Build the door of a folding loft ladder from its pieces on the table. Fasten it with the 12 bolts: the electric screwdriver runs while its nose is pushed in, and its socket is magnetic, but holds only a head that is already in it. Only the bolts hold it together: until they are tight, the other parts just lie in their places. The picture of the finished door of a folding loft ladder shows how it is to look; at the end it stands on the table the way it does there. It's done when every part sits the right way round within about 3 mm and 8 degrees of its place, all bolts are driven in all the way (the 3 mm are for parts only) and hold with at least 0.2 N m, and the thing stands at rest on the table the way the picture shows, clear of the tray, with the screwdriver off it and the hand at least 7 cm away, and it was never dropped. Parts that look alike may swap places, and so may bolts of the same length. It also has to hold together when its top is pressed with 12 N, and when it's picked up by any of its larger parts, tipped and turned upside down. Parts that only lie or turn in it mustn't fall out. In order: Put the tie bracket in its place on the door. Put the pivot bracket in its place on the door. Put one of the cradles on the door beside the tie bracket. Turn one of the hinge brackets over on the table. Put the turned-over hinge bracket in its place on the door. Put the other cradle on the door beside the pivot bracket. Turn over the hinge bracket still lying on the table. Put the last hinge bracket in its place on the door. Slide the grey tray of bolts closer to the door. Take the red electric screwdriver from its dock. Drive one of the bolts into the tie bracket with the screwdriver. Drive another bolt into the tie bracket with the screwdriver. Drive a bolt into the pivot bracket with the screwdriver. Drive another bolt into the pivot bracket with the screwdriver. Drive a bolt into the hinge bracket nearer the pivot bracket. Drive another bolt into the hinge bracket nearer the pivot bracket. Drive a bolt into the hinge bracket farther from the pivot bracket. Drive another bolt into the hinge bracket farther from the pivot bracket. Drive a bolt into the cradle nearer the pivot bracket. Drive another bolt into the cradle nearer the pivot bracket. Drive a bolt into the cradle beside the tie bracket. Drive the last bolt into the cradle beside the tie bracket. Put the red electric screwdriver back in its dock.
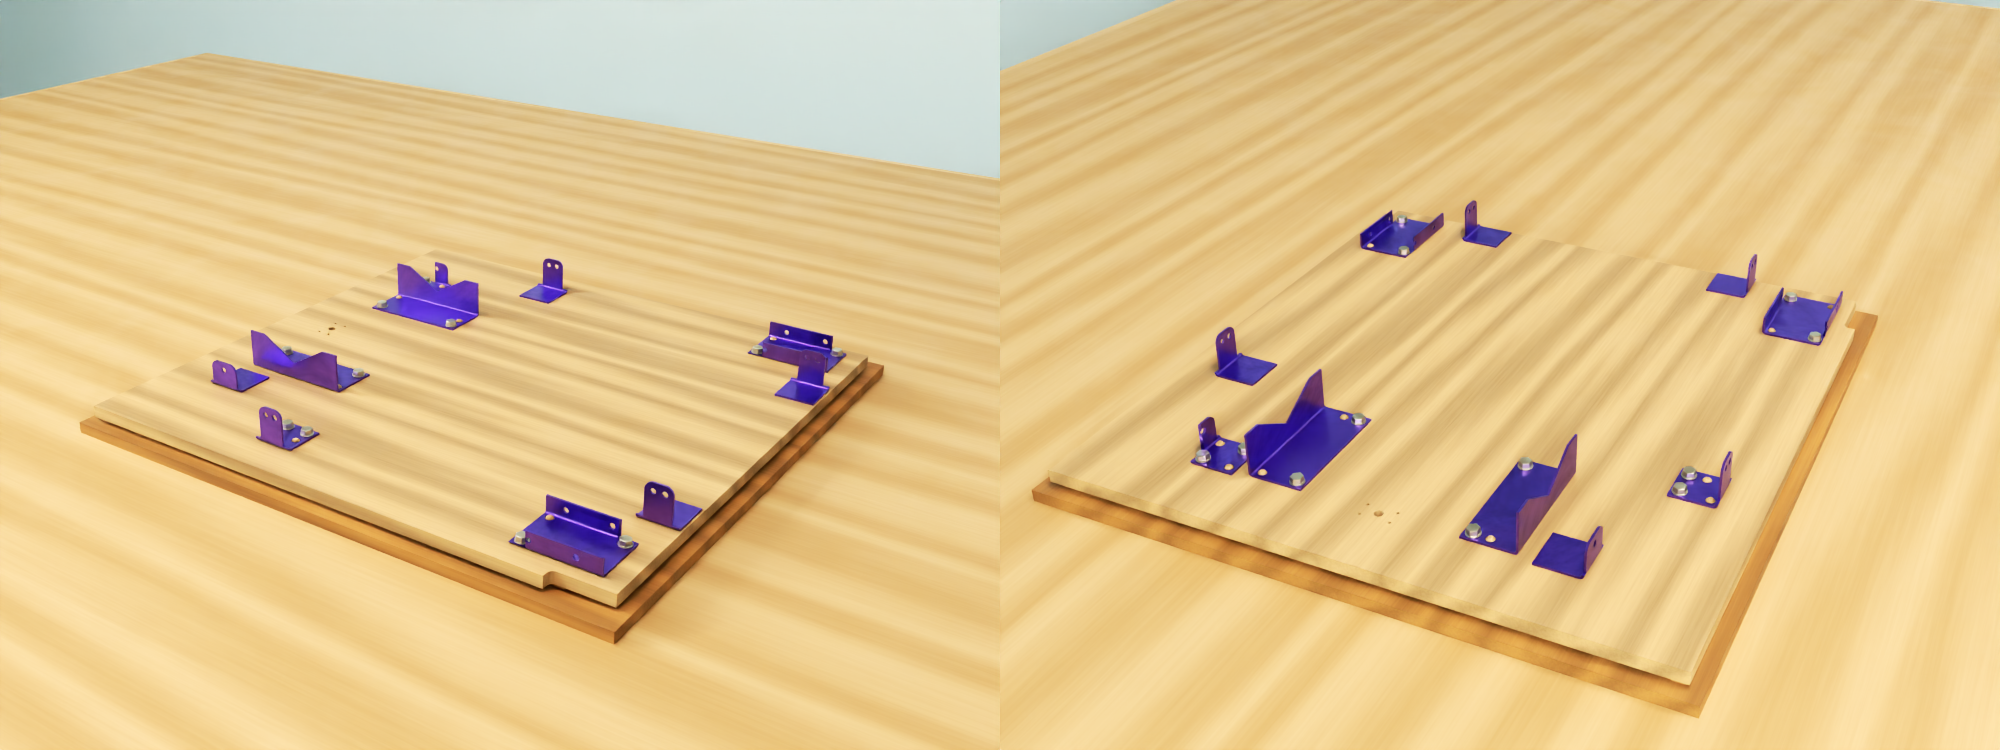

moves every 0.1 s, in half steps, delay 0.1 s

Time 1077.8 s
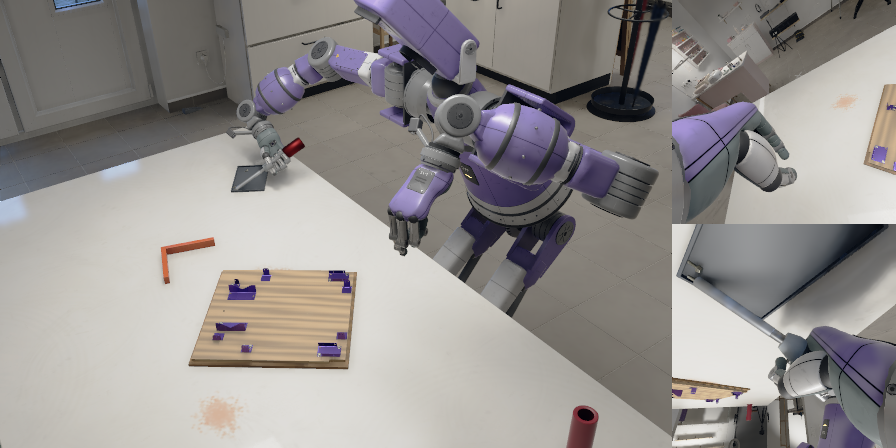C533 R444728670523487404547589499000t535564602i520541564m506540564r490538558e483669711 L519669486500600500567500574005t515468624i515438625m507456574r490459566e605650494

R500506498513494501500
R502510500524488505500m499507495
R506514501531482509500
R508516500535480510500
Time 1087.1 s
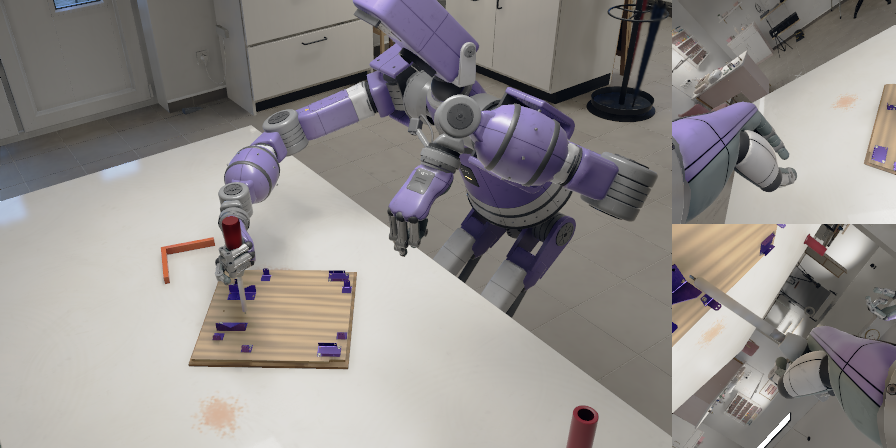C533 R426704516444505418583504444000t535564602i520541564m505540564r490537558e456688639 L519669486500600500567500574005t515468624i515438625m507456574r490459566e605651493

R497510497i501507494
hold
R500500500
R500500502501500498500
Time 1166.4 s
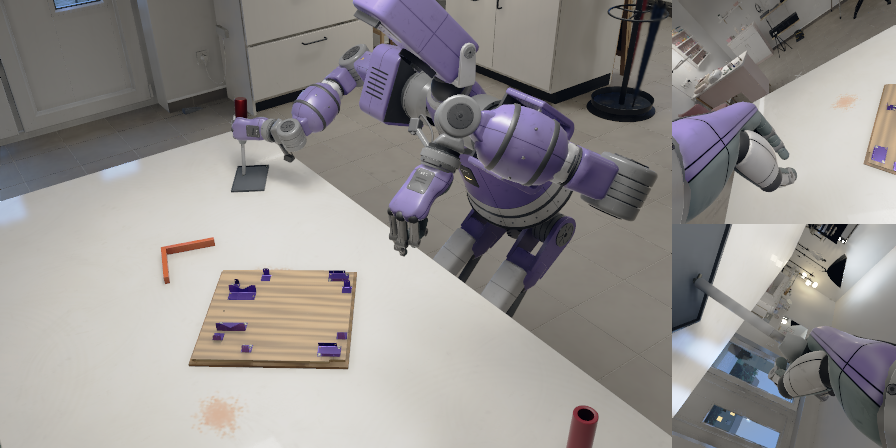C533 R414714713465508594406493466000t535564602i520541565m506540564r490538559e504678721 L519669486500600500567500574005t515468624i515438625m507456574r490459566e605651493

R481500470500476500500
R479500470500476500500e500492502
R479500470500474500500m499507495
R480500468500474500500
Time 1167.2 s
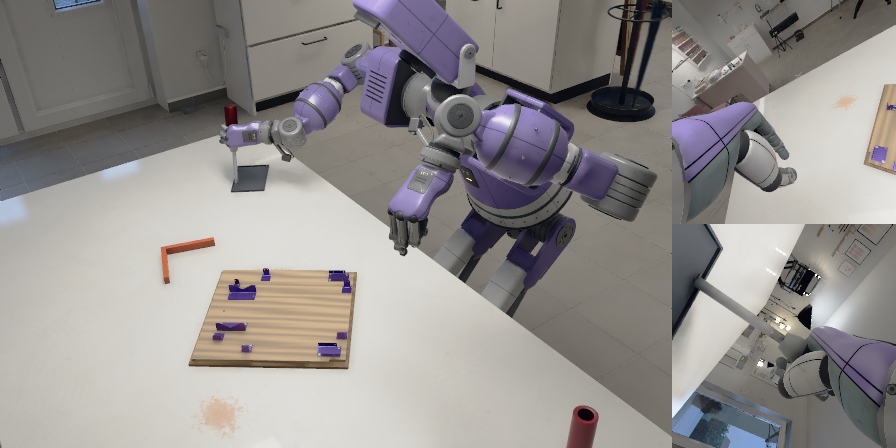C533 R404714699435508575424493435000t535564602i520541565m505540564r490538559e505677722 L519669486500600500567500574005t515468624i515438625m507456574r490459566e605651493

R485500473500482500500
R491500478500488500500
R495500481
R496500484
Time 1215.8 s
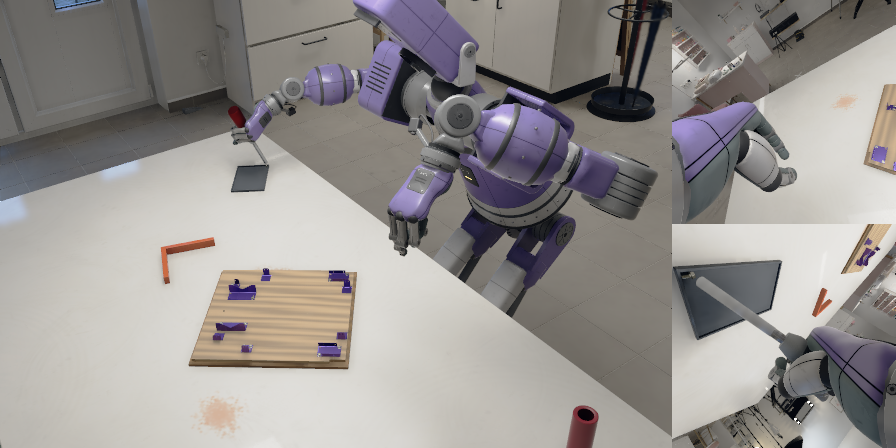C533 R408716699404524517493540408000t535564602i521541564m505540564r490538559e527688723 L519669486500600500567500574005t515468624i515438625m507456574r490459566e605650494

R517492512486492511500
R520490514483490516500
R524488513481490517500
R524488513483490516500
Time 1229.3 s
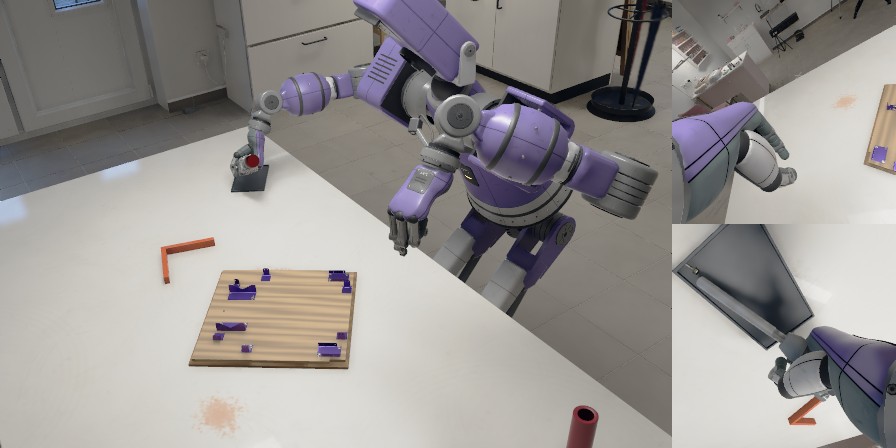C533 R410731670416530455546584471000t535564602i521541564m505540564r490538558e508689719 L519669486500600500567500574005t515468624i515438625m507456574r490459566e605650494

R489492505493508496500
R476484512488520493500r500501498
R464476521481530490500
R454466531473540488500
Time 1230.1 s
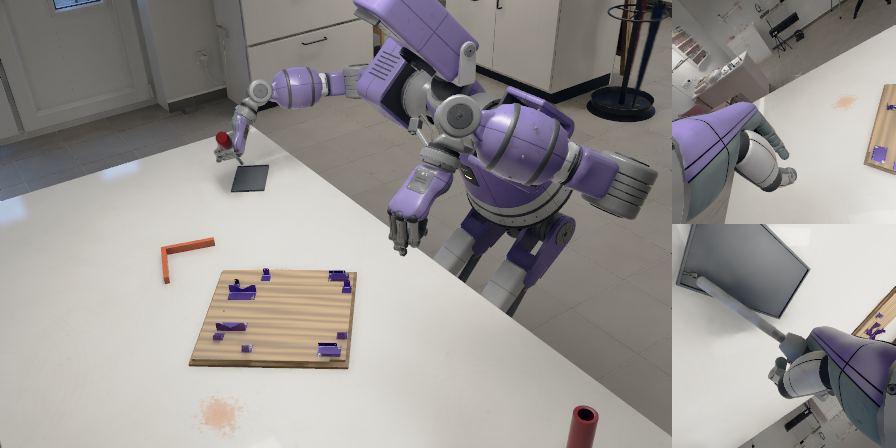C533 R395721682406529485531564429000t535564602i521541564m505540564r490538558e504688718 L519669486500600500567500574005t515468624i515438625m507456574r490459566e605650494

R478472565464548504500
R487480552471540507500
R494488538479528505500
R499496523488518503500
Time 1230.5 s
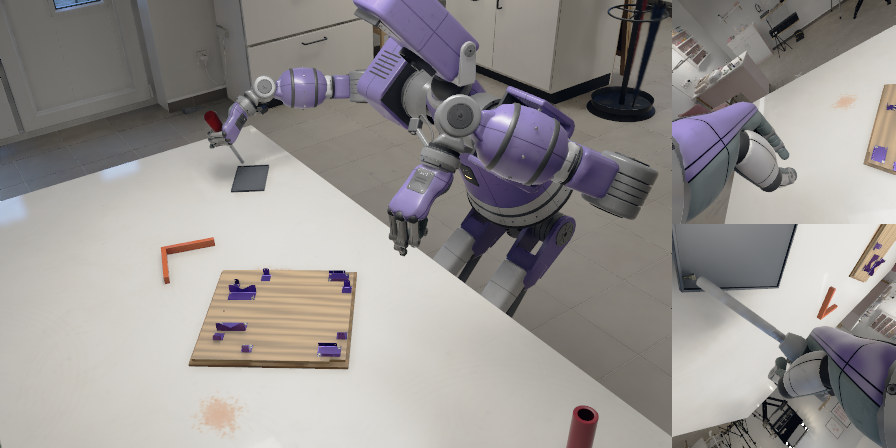C533 R391716696404525509503544410000t535564602i521541564m505540564r490538558e507692718 L519669486500600500567500574005t515468624i515438625m507456574r490459566e605650494

R498500511
R500502502498502500500
hold
hold
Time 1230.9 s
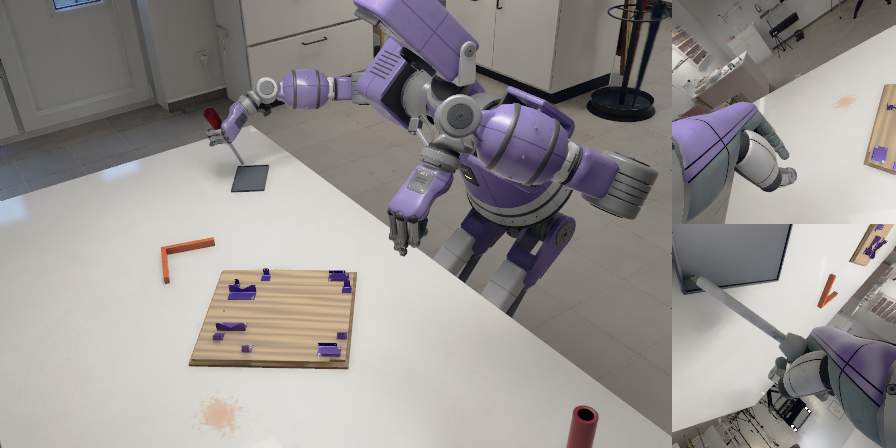C533 R391716698404524513498540409000t535564602i521541564m505540564r490538558e509694718 L519669486500600500567500574005t515468624i515438625m507456574r490459566e605650494

R500500500
hold
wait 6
Rr499502499
hold
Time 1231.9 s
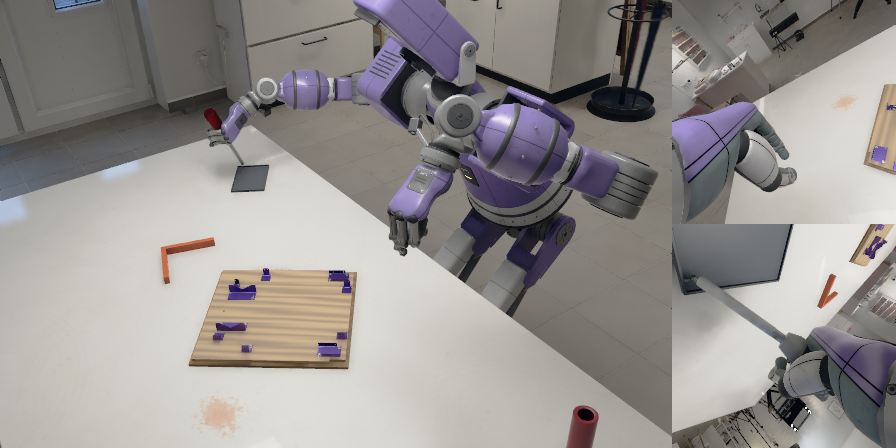C533 R391716698404524513498541409000t535564602i521541564m505540564r490538558e509694718 L519669486500600500567500574005t515468624i515438625m507456574r490459566e605650494

hold
Rm500507496
Rr500501498
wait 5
R505496503497500503500
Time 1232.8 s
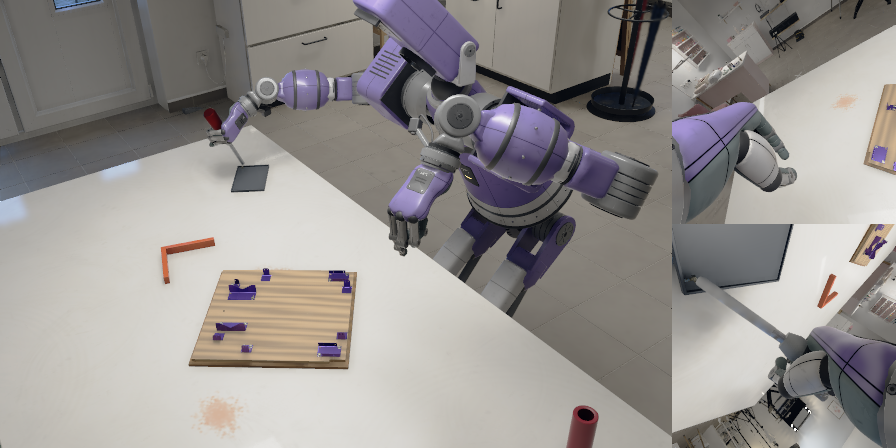C533 R391716698404524513498541409000t535564602i521541564m505540564r490538559e509694718 L519669486500600500567500574005t515468624i515438625m507456574r490459566e605650494

R508494506493500506500r501501497
R513492511488500511500
R516490517485502516500
R519490518484500518500
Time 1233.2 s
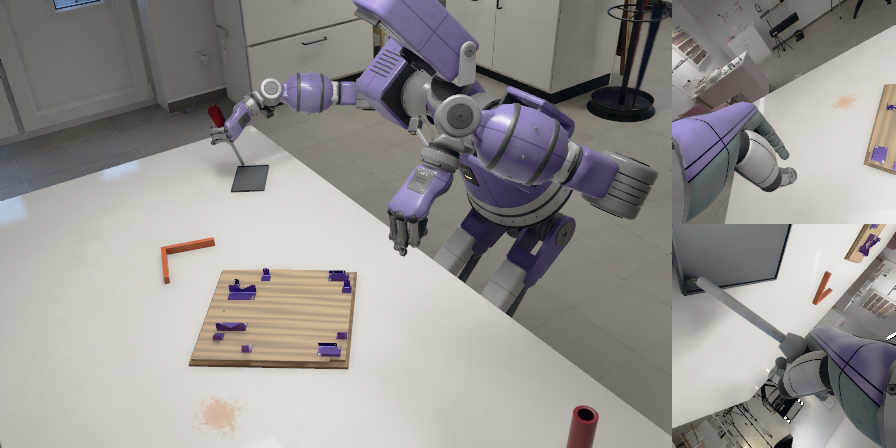C533 R393715700403519512495535406000t535564602i521541564m506540564r491538558e512698717 L519669486500600500567500574005t515468624i515438625m507456574r490459566e605650494

R519490518484500518500
R517490519483500516500
R517488519483500516500r499501498
R516490517485500516500
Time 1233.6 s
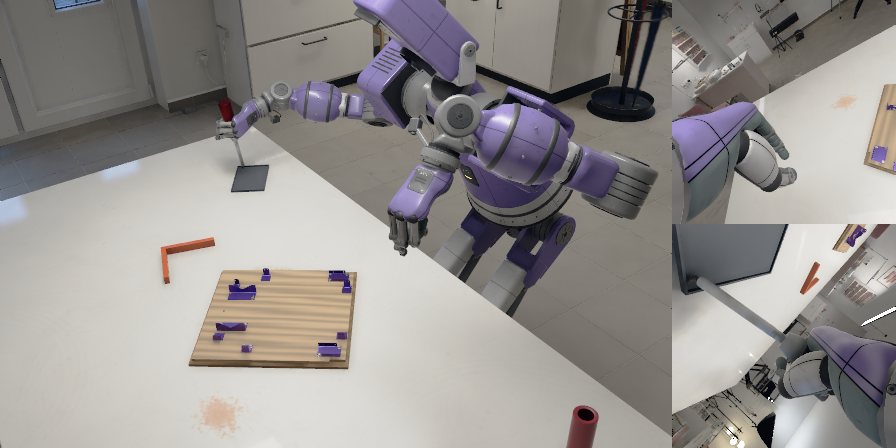C533 R396713704401508511491523403000t535564602i521541564m506540564r491538558e517708712 L519669486500600500567500574005t515468624i515438625m507456574r490459566e605650494

R516492515487500515500
R511498510492500508500
R505506503497500503500
R500508500498500500500
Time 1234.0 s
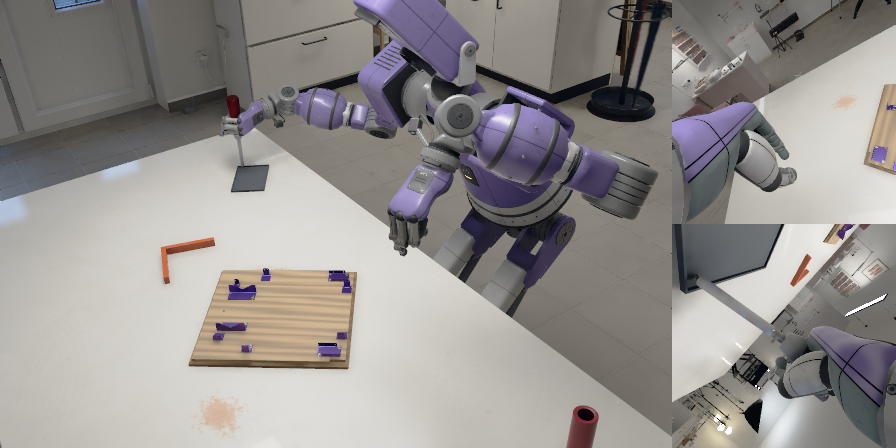C533 R399711707401500510490514402000t535564602i521541564m506540564r490537558e519714708 L519669486500600500567500574005t515468624i515438625m507456574r490459566e605650494

R500506498
R492502494500498498500i500507495
R487502487500496498500
R485500489500496500500
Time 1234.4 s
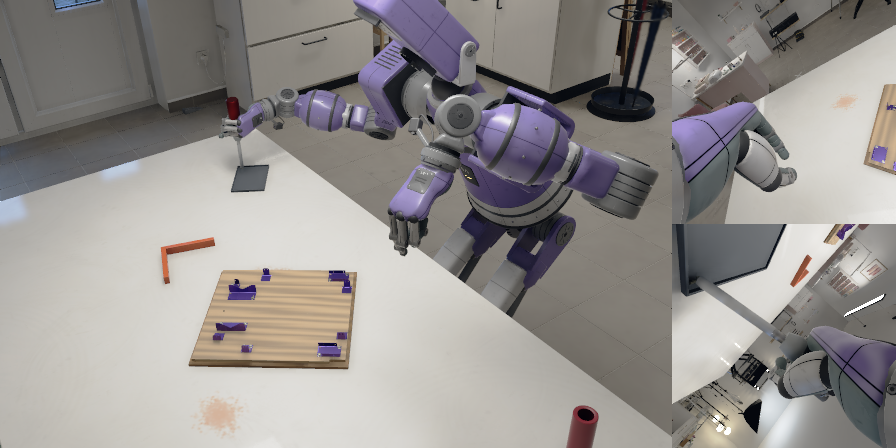C533 R398713706400500509491514401000t535564602i520541564m505540564r490538558e518715707 L519669486500600500567500574005t515468624i515438625m507456574r490459566e605650494

R491500496500496500500
R497500505
R499500513i501507494r500502498
R499500513
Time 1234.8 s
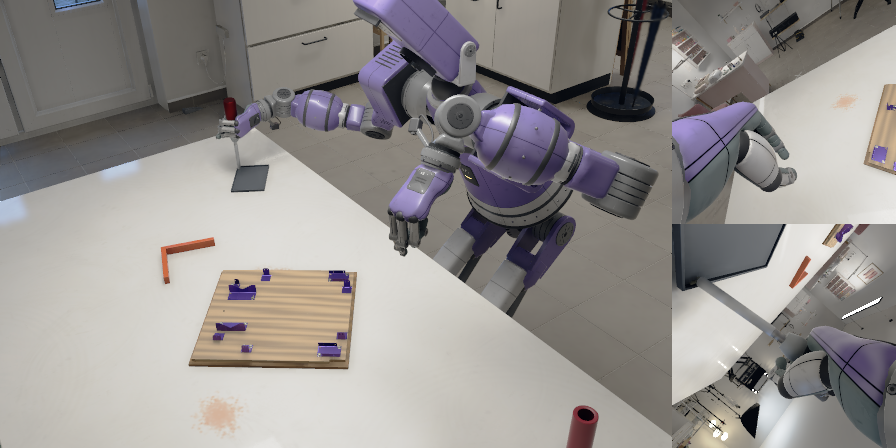C533 R397713705400500507493514401000t535564602i520541564m505540564r490538559e516714707 L519669486500600500567500574005t515468624i515438625m507456574r490459566e605650494

R499500506
R501496504
R500494502
R500490500
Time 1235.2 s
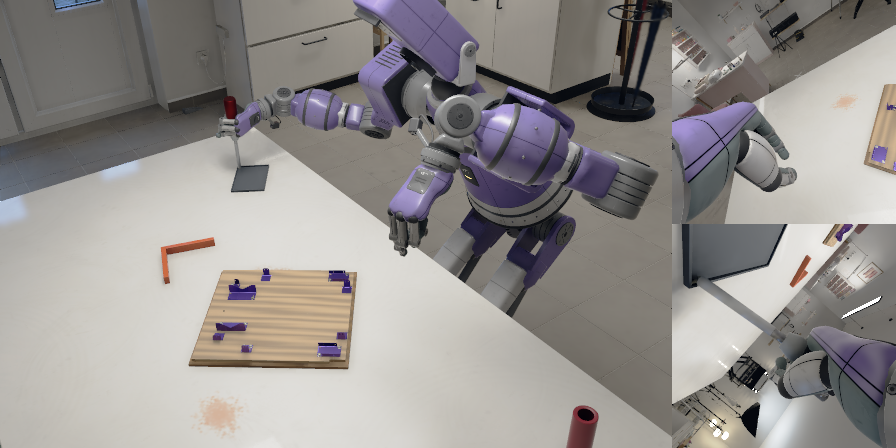C533 R397712707400500507493514401000t535564602i520541564m506540564r490538559e515714707 L519669486500600500567500574005t515468624i515438625m507456574r490459566e605650494

R500488498
R500490498
Rr500501498
hold
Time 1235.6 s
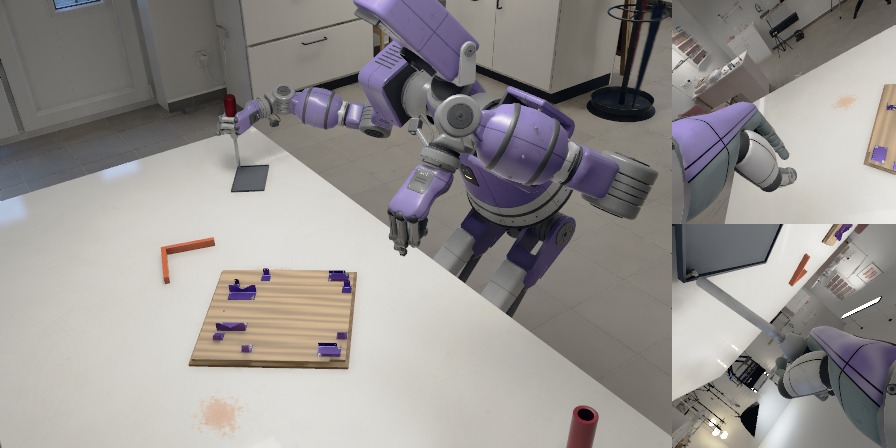C533 R396711707400499507493514401000t535564602i520541564m506540564r490538559e515713708 L519669486500600500567500574005t515468624i515438625m507456574r490459566e605650494

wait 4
Ri501506494
hold
Rm499506495
hold
hold
hold
Rm500507496
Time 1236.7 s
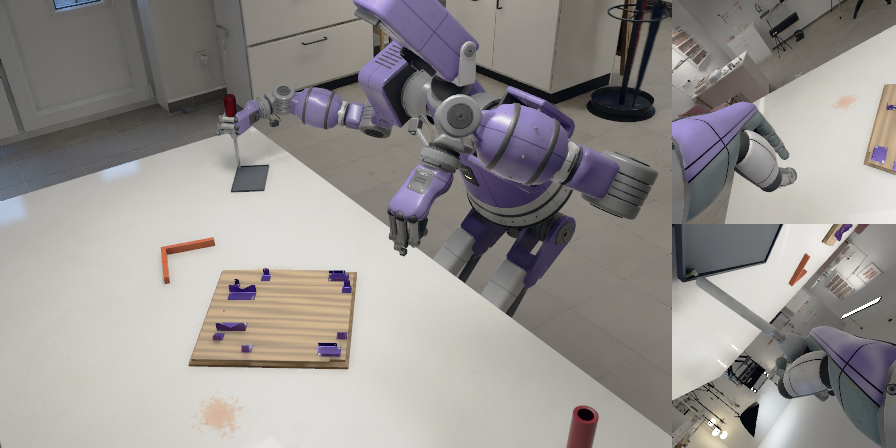C533 R396711706400499507493514401000t535564602i521541564m505540564r490538559e515713708 L519669486500600500567500574005t515468624i515438625m507456574r490459566e605650494

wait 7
Rm501507496
hold
Ri501507494
hold
hold
hold
Rm499507496
hold
hold
Rr500501497
hold
hold
hold
hold
Rr500502498
hold
Ri500507495
Rr499502498
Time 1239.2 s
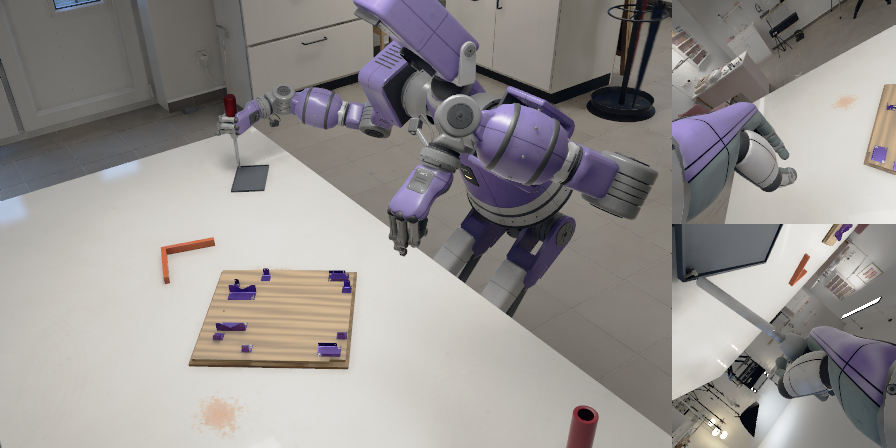C533 R396711706400499507493514401000t535564602i521541564m505540564r490538558e515713708 L519669486500600500567500574005t515468624i515438625m507456574r490459566e605650494

hold
hold
R500498498500498498500m501507496
R497498497501496494500
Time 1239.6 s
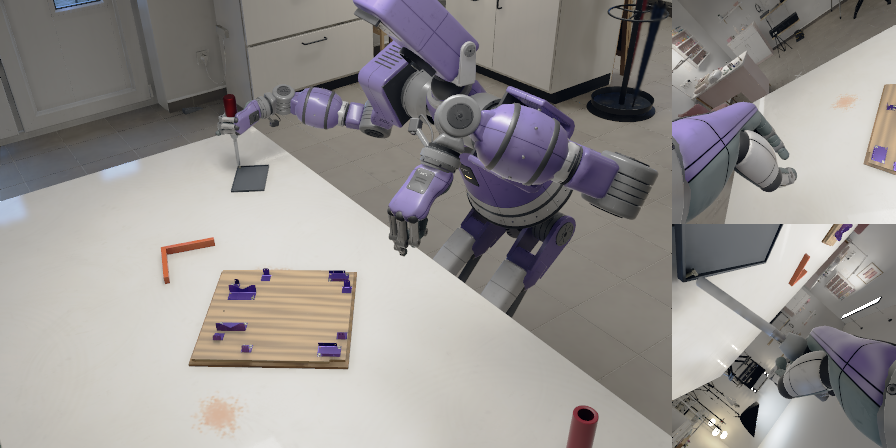C533 R396711706400499507493514401000t535564602i520541564m505540564r490538559e515713708 L519669486500600500567500574005t515468624i515438625m507456574r490459566e605650494

R494500491504492491500
R491502478511484487500r500501498
R491506459523474484500
R494508440537466483500
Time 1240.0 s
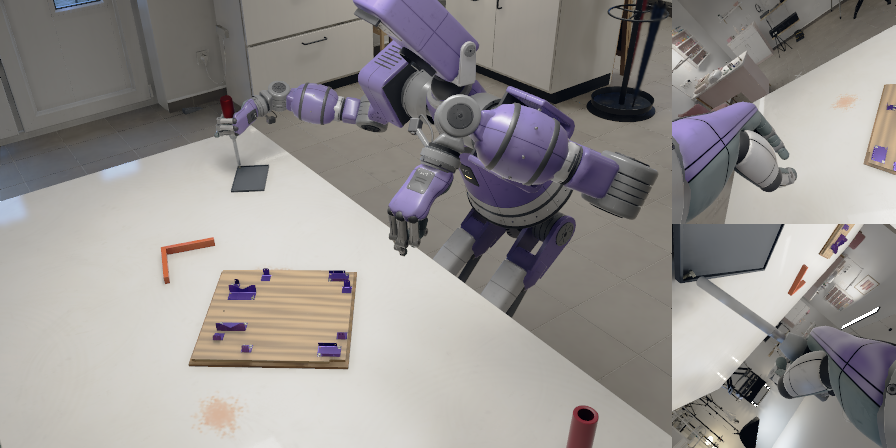C533 R395711703400505498503520402000t535564602i520541564m506540564r490538559e513710710 L519669486500600500567500574005t515468624i515438625m507456574r490459566e605650494

R504514427548464485500i501506494m499507496
R517522422555462489500
R528532424556458495500
R536540432555458500500
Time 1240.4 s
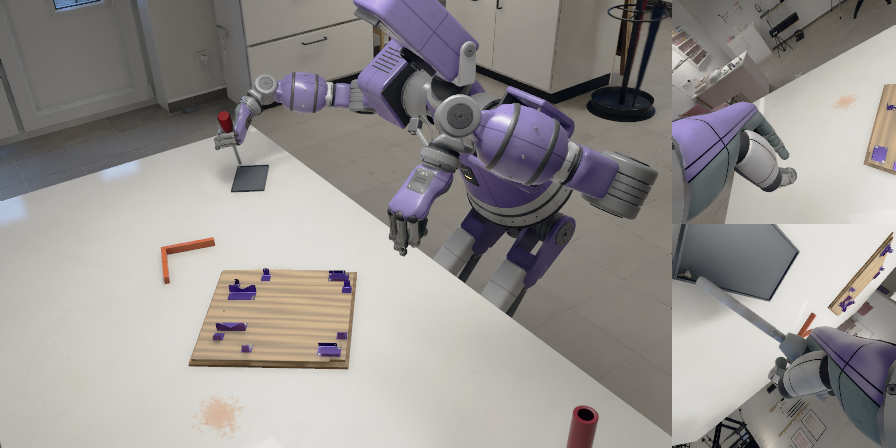C533 R397716687404518477529551419000t535564602i520541564m505540564r490538559e508699715 L519669486500600500567500574005t515468624i515438625m507456574r490459566e605650494

R541544437556458503500
R540544450550464505500
R538542458543468507500
R531536472532476505500
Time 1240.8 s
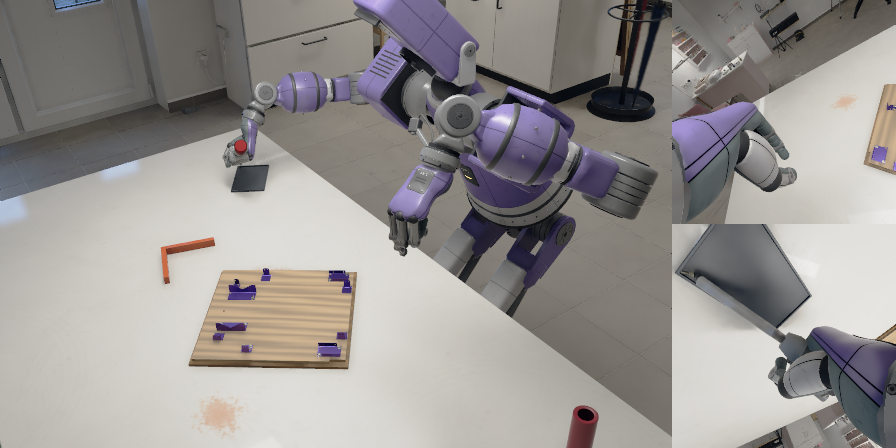C533 R405725674413527459545578455000t535564602i520541564m505540564r490538559e507693717 L519669486500600500567500574005t515468624i515438625m507456574r490459566e605650494

R523528482521484503500r501501498
R510516491511492502500
R503506497
Rr500501497
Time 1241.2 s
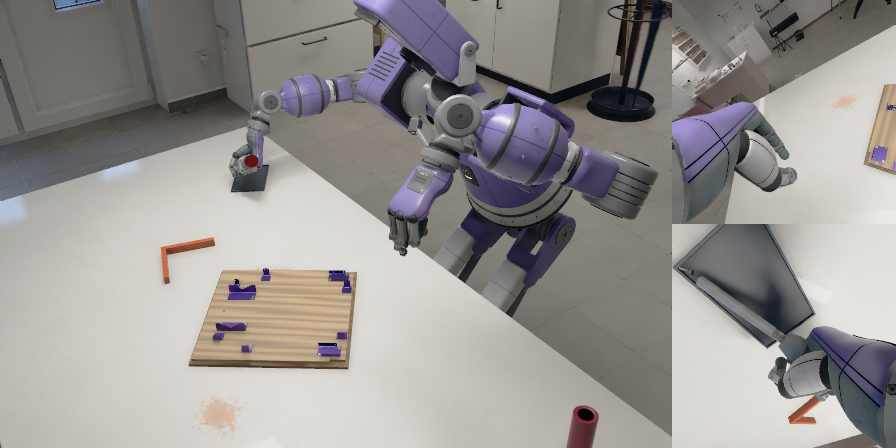C533 R409731670416530455545584471000t535564602i520541564m505540564r491538559e508692718 L519669486500600500567500574005t515468624i515438625m507456574r490459566e605650494

hold
Rm501507496
hold
hold
Rr499501498
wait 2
Rm499506495
hold
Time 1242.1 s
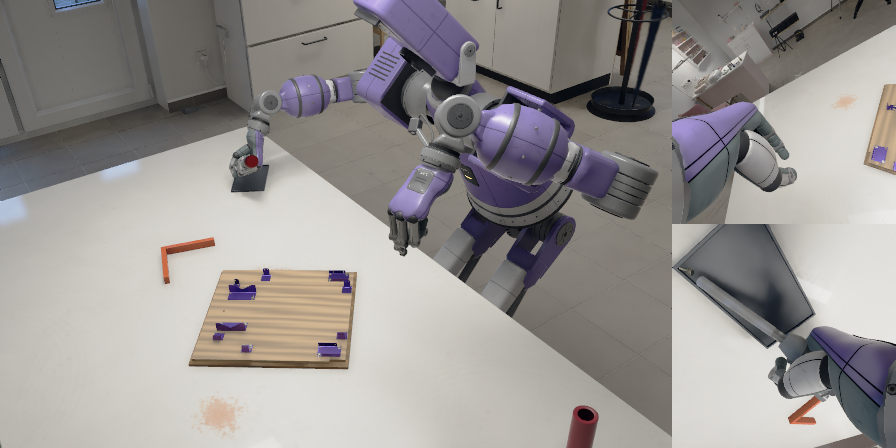C533 R409731670416530455546584471000t535564602i521541564m506540564r490538559e508692718 L519669486500600500567500574005t515468624i515438625m507456574r490459566e605650494

hold
Ri501506494
Rm500507496r500502498
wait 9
Ri500507494
hold
hold
Rm500507496
hold
hold
Ri501507494
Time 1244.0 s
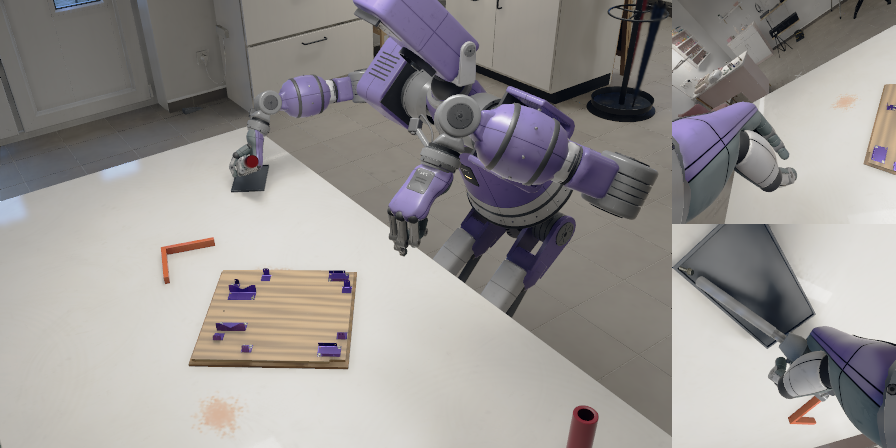C533 R409731670416530455546584471000t535564602i520541564m505540564r490538559e508692718 L519669486500600500567500574005t515468624i515438625m507456574r490459566e605650494

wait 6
Rr501501497
hold
hold
hold
Rr500501498
hold
Rr499501498
hold
R493494504497504495500
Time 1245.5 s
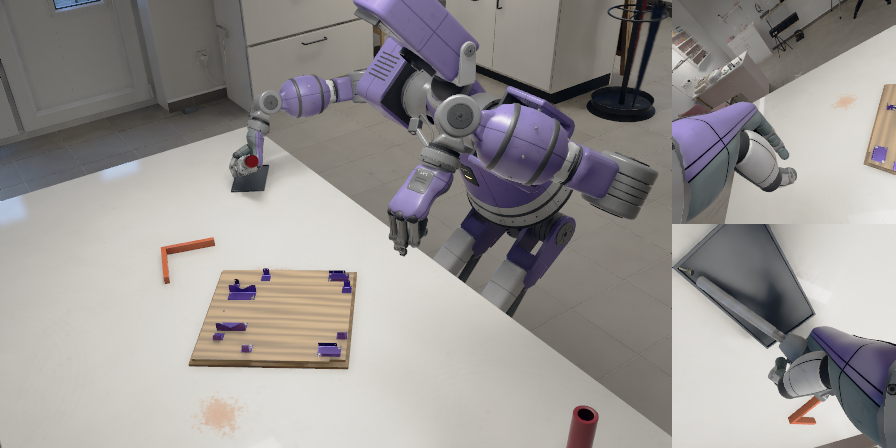C533 R409731670416530455546584471000t535564602i520541564m505540564r490538558e508692718 L519669486500600500567500574005t515468624i515438625m507456574r490459566e605650494

R484486510490510492500
R472472519479520488500
R464462529470528484500
R456454541459534483500i501507495
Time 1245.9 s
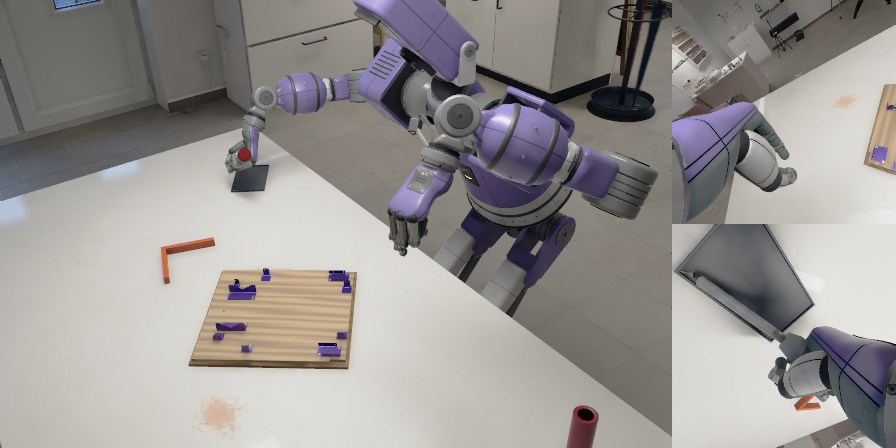C533 R405727673413530460547577457000t535564602i520541564m505540564r490538558e506691718 L519669486500600500567500574005t515468624i515438625m507456574r490459566e605650494

R454452552451538485500
R460458557452536489500
R470470556457532493500
R480480546467526497500
